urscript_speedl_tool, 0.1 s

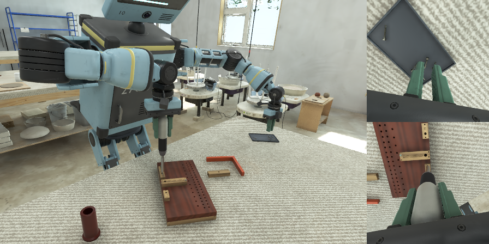R -60 320 695, 0 100 0, -93 0 -36, 35. L 509 488 1168, 0 100 -1, 82 1 58, 14. Base. Camera 1303, 1 37 93, 100 -4 0

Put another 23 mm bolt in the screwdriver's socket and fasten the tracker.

speedl(in_tool([0.003, -0.003, 0.017, 0.00, 0.00, 0.00]), a=5) # right
rq_move(253) # right
speedl(in_tool([0.000, 0.000, 0.000, 0.00, 0.00, 0.00]), a=5) # left
rq_move(222) # left
set_base([0.000, 0.000, 0.00])
